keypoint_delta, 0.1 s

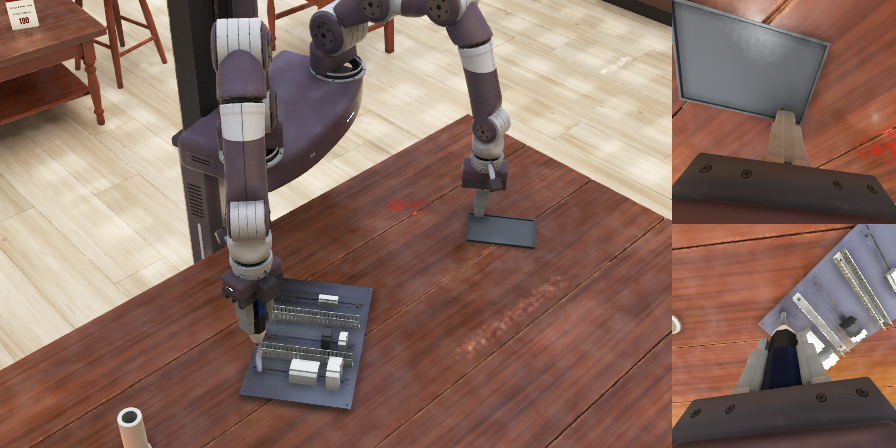R -132 1069 1033, 0 100 1, 68 -1 74, 33. L 330 1196 1500, 0 100 -1, -99 1 11, 0. Base. Camera 1218, 0 64 77, 100 -1 0

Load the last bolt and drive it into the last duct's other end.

R500500501522500520478501473 L500501500499501500499501500 B500500500
